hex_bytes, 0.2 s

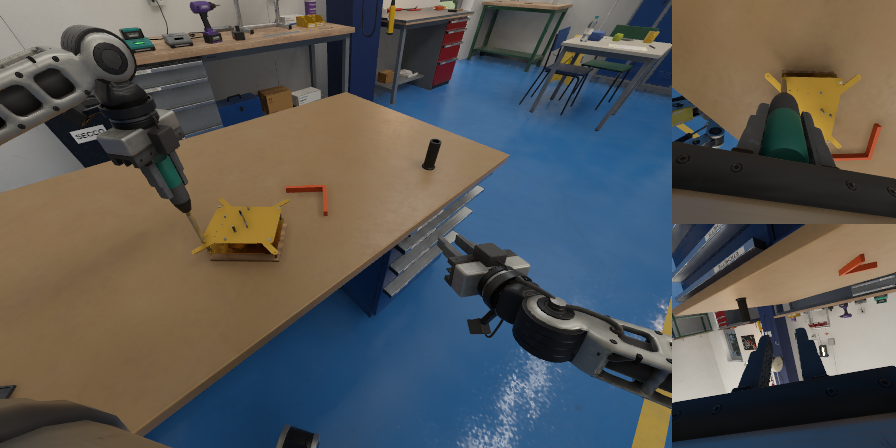R 229 377 325, -16 32 94, -99 0 -17, 28. L -310 286 390, 0 100 -1, 22 1 98, 34. Base. Head 14 45. Camera 515, 0 71 71, 100 0 0

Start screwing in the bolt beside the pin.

800800800800800800BFC7FE80480A800800800FFD800800800800800
